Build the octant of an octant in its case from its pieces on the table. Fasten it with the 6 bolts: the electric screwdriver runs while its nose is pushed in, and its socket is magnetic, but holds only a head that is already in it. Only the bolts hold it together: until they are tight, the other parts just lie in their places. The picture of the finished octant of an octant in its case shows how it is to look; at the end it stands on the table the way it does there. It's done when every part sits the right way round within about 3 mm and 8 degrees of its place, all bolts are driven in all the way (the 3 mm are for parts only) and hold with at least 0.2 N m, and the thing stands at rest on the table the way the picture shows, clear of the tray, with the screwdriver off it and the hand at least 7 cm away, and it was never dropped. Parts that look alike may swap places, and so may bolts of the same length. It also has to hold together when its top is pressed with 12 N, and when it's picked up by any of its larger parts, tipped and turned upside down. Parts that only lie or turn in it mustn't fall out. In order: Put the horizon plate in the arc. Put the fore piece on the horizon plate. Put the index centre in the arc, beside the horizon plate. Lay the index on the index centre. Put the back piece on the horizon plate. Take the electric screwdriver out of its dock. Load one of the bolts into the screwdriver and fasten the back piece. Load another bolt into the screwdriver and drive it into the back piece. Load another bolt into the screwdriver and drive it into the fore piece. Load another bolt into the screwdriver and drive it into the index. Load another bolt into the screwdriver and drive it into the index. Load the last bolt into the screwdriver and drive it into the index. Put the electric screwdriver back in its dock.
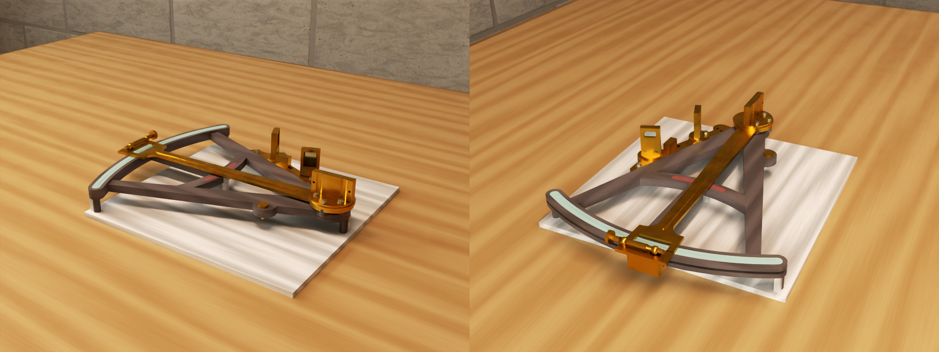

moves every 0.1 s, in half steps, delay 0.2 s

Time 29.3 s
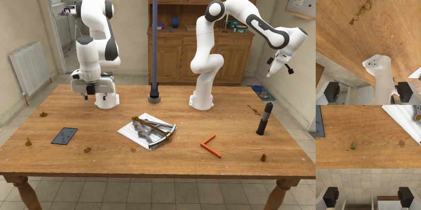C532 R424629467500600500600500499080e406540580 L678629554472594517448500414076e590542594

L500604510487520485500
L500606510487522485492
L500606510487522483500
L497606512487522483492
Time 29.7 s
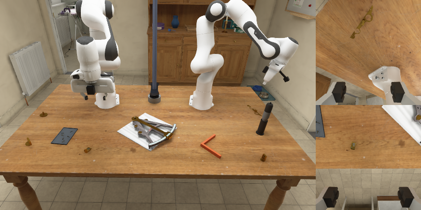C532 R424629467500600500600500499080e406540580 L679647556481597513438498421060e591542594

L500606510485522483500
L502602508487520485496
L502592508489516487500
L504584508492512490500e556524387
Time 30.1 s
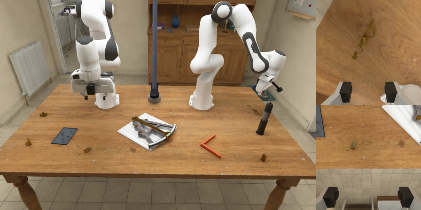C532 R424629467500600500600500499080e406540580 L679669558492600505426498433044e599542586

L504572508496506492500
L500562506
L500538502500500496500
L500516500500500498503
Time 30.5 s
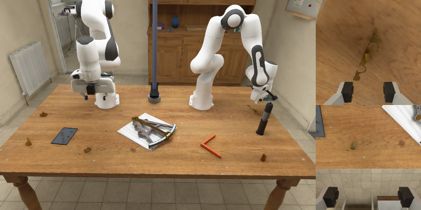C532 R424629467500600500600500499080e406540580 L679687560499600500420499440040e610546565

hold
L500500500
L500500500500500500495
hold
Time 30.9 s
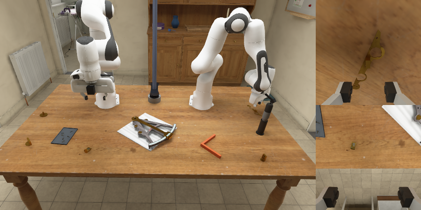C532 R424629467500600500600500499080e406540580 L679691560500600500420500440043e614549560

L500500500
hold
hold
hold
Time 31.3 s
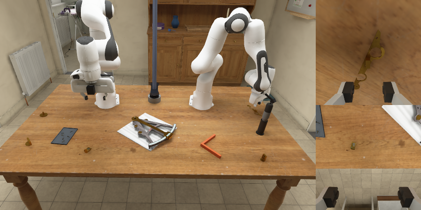C532 R424629467500600500600500499080e406540580 L679692560500600500420500440038e614549560

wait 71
L500502500500500500490
L502518500
L502536500500502500487
L500550500
L502550502
L500538500
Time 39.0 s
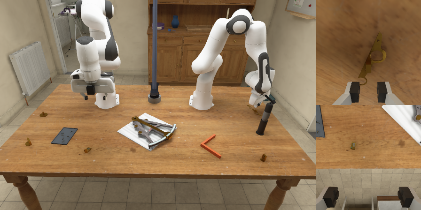C532 R424629467500600500600500499080e406540580 L679695560500600500420500441022e618551557

L500522500
L500512500
L498510502
hold
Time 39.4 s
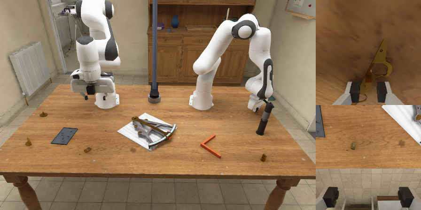C532 R424629467500600500600500499080e406540580 L680703560500600500419500441022e625556554

hold
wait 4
L500500500500500500484
hold
hold
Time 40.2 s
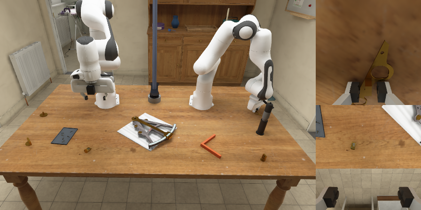C532 R424629467500600500600500499080e406540580 L679704560500600500419500441022e627557554

hold
hold
L500500500500500500497
hold
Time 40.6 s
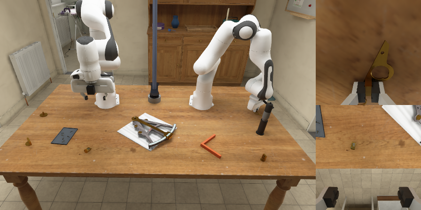C532 R424629467500600500600500499080e406540580 L679704560500600500419500441007e627557554

hold
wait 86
L500498500
R498510500500492500500 L500482500
R498524500500480500496 L498460500
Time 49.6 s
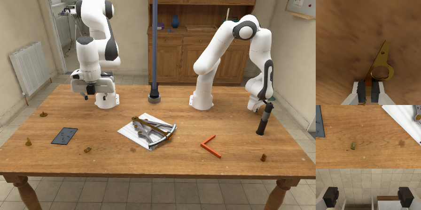C532 R424629467500600500600500499080e406540580 L679704560500600500419500441007e627557554

R496544500500466500500 L483446483
R496556498500454500493 L462444460502498500500
R496566498500448500500 L443460437502498500500
R496570496500444500497 L434478425500496500500
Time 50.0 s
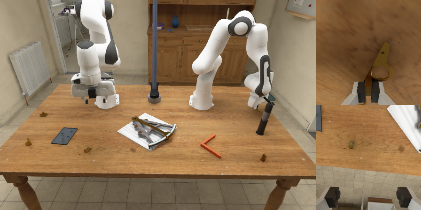C532 R423635467500600500598500518073e406540578 L677696558500600500420500441007e619552556

R494570496498444500500 L428492420
R494570498498444500497 L426494420500498500500
R494568500498444500500 L426498422500498502500
R494570500500444500497 L428498422500498502500
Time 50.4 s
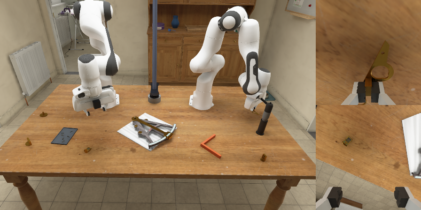C532 R422650466500600500583500556067e406541570 L663691542501600500421501438007e607546558

R494570500500444500500 L430496420
R494572500500444500497 L430494418498498500500
R494570500498444500500 L430494421
R494570500498444500497 L430494420500498502500
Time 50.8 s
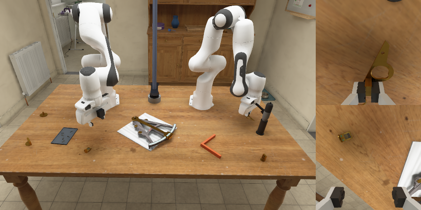C532 R421664466500600501552499585061e407543560 L648691526500600501422501437007e600545557

R496568500498444500500 L428494420500498502500
R496568498500444500500 L426494420498498500500
R496564498500448500500 L422494424498498500500
R494560500500454500497 L417496430500498502500
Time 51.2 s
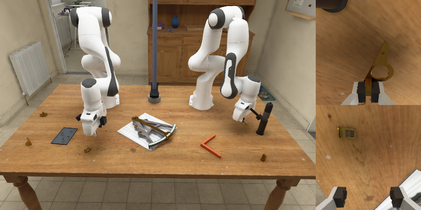C532 R420679466500600500512500599058e408547549 L632690509500600501424501435007e595545555

R496544500498466500500 L411496440500498502500
R498528498498480500500 L409496446498498502500
R498512498500490500500 L404494453498496500500
L400496459
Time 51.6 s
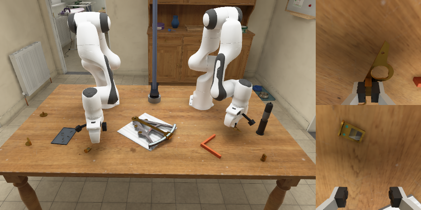C532 R419690465500600500481500598055e408552539 L615690495500600500426501433007e588545551

R500500500 L395494467500498502500
L393492477500498502500
L391490485500498502500
L390492491500498502500
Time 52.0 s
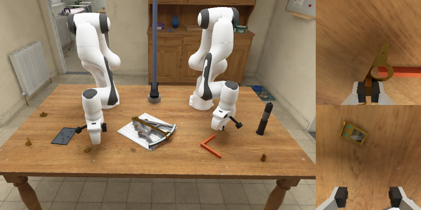C532 R419691465500600500479500598055e407553537 L593689487500600500428501431007e582546550

L392494499500498502500
L394496505500496500500
L393498509
L395496509500498502500
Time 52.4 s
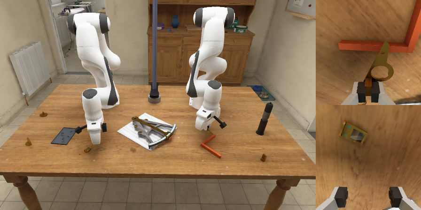C532 R419691465500600500479500598055e407553537 L570687486500600500429500429007e576545552

L395496509500498502500
L394494507
L394496507500498500500
L394496505500496502500
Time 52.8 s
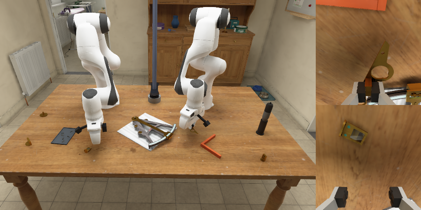C532 R419691465500600500479500598055e407553537 L548687488501600500431501427007e570546553

L395496509500496502500e458510504
L395492511
L393492511500498500500
L393492509
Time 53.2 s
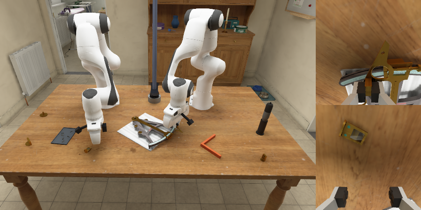C532 R419691465500600500479500598055e407553537 L525686489500600500433500425007e562548553

L393492511500498502500
L393492509498496502500
L391494509
L391496511500498500500
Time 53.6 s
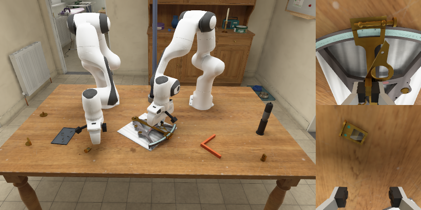C532 R419691465500600500479500598055e407553537 L503684491500600500435501424007e554550554

L397502509500496502500
L405510509
L433528509
L464544504
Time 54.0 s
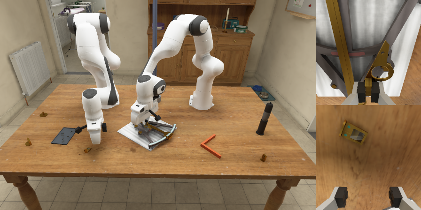C532 R419691465500600500479500598055e407553537 L481684493501600500437500422007e545555554

L488548501
L496538500
L500522496
L502510496500498500500
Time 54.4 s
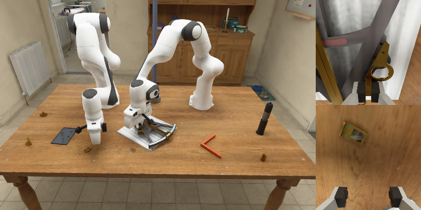C532 R419691465500600500479500598055e407553537 L473692495500600500437500422007e537562551

hold
L502500500500500500500
hold
hold
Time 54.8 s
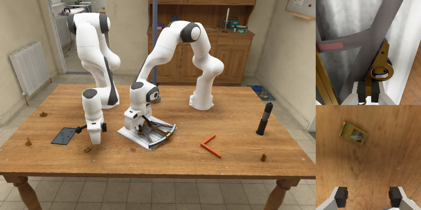C532 R419691465500600500479500598055e407553537 L473695494500600500438500422007e535564550

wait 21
L498500498500498500500
L498502498
L500504500
L500506500
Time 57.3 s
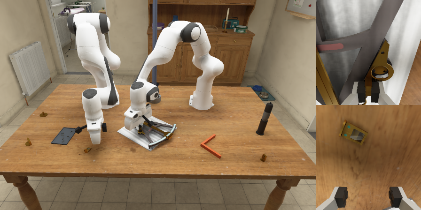C532 R419691465500600500479500598055e407553537 L473694494500600500438500422007e535564550

L500506500
L500506500
L500504500
L502504500
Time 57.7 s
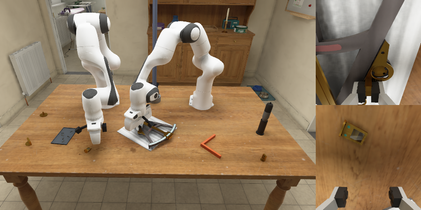C532 R419691465500600500479500598055e407553537 L473696494500600500438500421007e535564550

L502504498500498500500
hold
L500504500500502500500
hold
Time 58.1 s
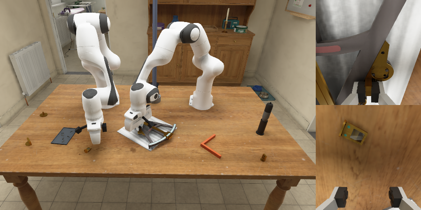C532 R419691465500600500479500598055e407553537 L473696494500600500439500421007e534565550

L502506502500498500500
L502506500500498500500
L500506500500502500500
L500506498
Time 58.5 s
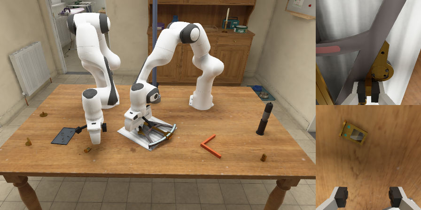C532 R419691465500600500479500598055e407553537 L473697494500600500439500421007e534565550

L502506498500498500500
L502506500
L502504500502502500500
L502504500502502498500
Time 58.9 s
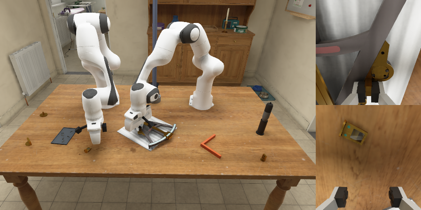C532 R419691465500600500479500598055e407553537 L473697494499600499438499421007e534565550

hold
hold
hold
hold
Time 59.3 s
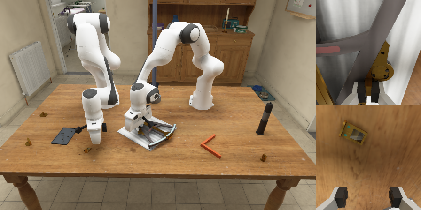C532 R419691465500600500479500598055e407553537 L473697494500600500438500421007e534565550

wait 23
L500504500502500500500
hold
hold
L502506500
L502506500502498500500
hold
L502508502502502498500
hold
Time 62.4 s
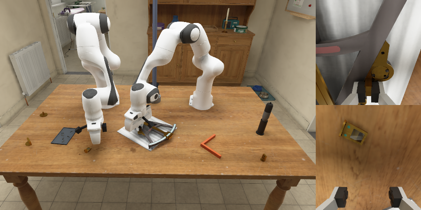C532 R419691465500600500479500598055e407553537 L473697494499600500438500421007e534565549

L502508500500498500500
hold
L500508500502502498500
L500508502502502498500
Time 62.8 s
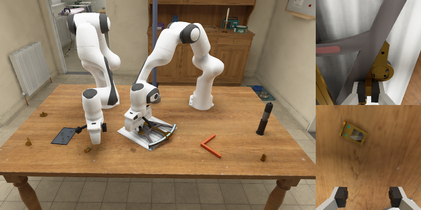C532 R419691465500600500479500598055e407553537 L473697494499600500438500421007e534565549

L502508502
L502506502500498500500
L502506500
L502506500502500500500
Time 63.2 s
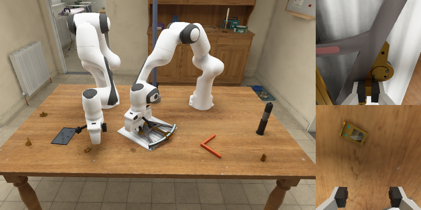C532 R419691465500600500479500598055e407553537 L473697494500600500438500421007e534565549

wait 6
L502504500
L502502500
L502500500500500500510
hold
hold
hold
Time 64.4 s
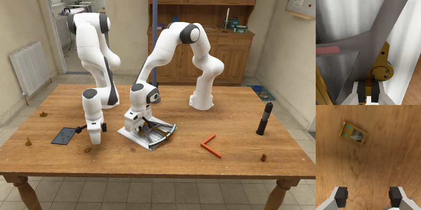C532 R419691465500600500479500598055e407553537 L473697494500600501438500421007e534565549

L498492502
L498482502
L498470500
L500462500
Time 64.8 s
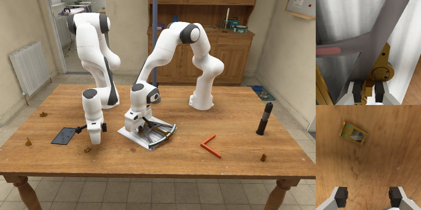C532 R419691465500600500479500598055e407553537 L473697494500600501438500421017e534565549

L500462500
L500470500
L500484500
hold
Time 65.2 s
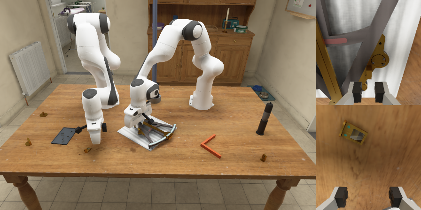C532 R419691465500600500479500598055e407553537 L473689494500600500438500421017e538561552

L500500500
hold
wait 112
R496498496500494498500
R492496490500484498500
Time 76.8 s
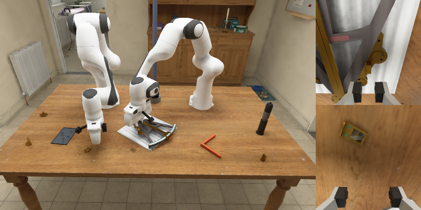C532 R419691465500600500479500598055e407553537 L473687494500600501438500421017e539560552

R483492483502472496500
R477488479504460494500
R471486475506452492500
R471486471506448492500
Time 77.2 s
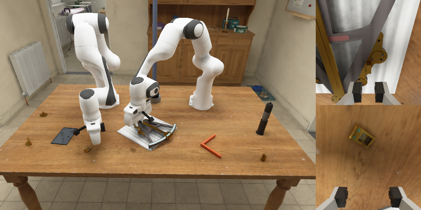C532 R416690463502600502464499593055e406553537 L473687494500600501438500421017e539560552

R469486468506448492500
R469484470506446492500
R469484470506446492500
R467482470504448492500
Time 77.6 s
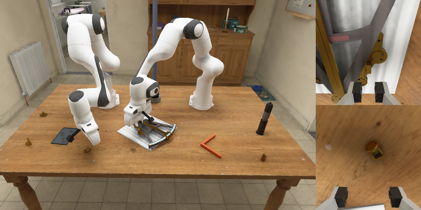C532 R410687457505600508431498573055e400554535 L473687494500600501438500421017e539560552

R469494472506450492500
R473512477506452494500
R481530487504466496500
R492538498502484498500
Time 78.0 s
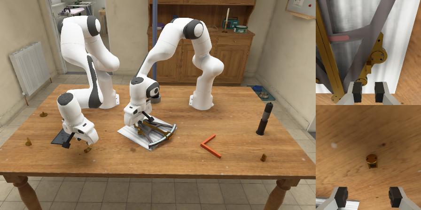C532 R404685451506599515409500541055e395556533 L473687494500600501438500421017e539560552

R500530504500496498500
R502516502
hold
hold
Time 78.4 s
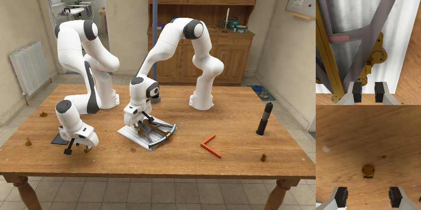C532 R402691450506598517404501529055e393561528 L473687494500600501438500421017e539560552

hold
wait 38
R500500500500500500489
R500510502
R500526504500500502486
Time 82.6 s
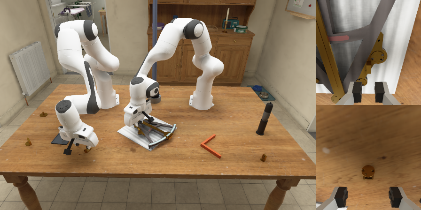C532 R402691450506598517405501530055e392561528 L473687494500600501438500421017e539560552

R502542508
R506550508
R504544508
R504528504
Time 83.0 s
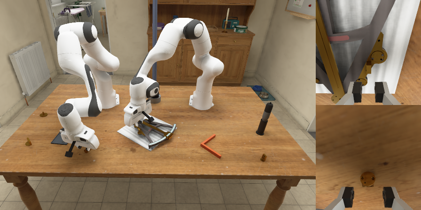C532 R402698451506598517405500530039e392563525 L473687494500600501438500421017e539560552

R500512500
R502508500
R500506502
hold
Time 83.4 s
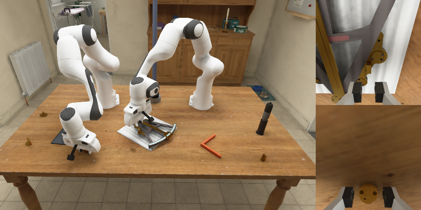C532 R403703452506598517405500530039e392566522 L473687494500600501438500421017e539560552

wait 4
R500500500500502500462
hold
hold
hold
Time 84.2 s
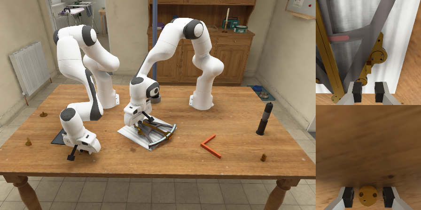C532 R403704452506598517405500530039e392567522 L473687494500600501438500421017e539560552

hold
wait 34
R500488500
R500468498
R514442503500506494500 L500482498500502500500
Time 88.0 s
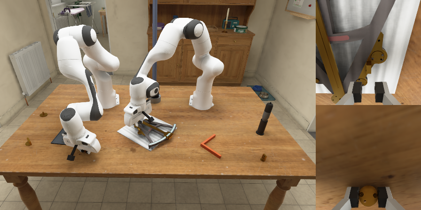C532 R403704452506598517405500531024e392567522 L473687494500600501438500421017e539560552

R533424512503514484500e508456546 L502452496496504502500
R555420521505522474500 L504428492488514509500
R575430528510530464500 L507420488479526515504
R583440532512536459500 L511424485473534521500
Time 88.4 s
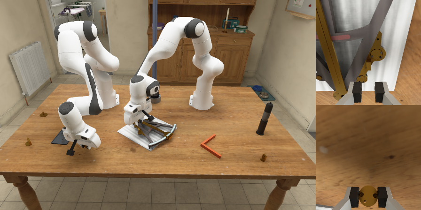C532 R406693453511598516406505535024e392561528 L473683494499600500437499422017e541558554

R585442532510538456500 L513430483469538523500
R585440532510538456500 L515438483469540523497
R589442532510538456500 L515440481469540525500
R577450528510532462500 L513448483473534521500
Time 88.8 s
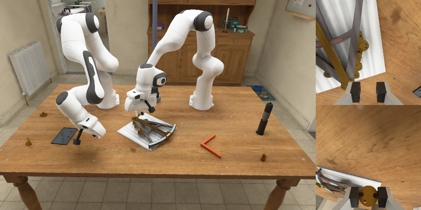C532 R422680459541590515422526557024e393553538 L475667491483597483423476441021e553549559

R555462519507522472500 L509462488479524515500
R539470514505518478500 L502474490485518511500
R537472514505516480500 L504478490488516509500
R537472514505516482500 L504478490488516509500
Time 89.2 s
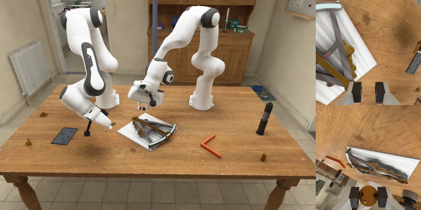C532 R438669465565576508446539574024e396549546 L478656488464589471416455468018e561546562

R533474512505514484500 L506476490488514509500
R531476512503514484500 L506478492488514507500
R531478512503512484500 L508480494488512507500
R531478512503512486500 L508482496490512508500
